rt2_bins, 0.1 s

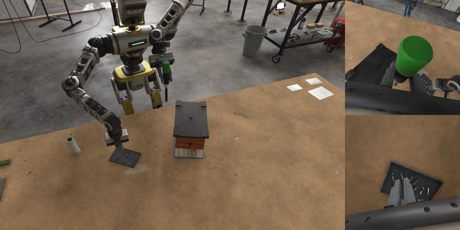R 522 -308 40, 0 0 -100, 19 98 0, 7. L 523 -22 395, 78 -13 -62, -17 -99 0, 29. Base. Camera 1238 -380 960, -62 34 -71, 48 88 0

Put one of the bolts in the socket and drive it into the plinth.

0 128 128 125 128 128 128 235 128 128 128 128 128 128 255 128 128 128
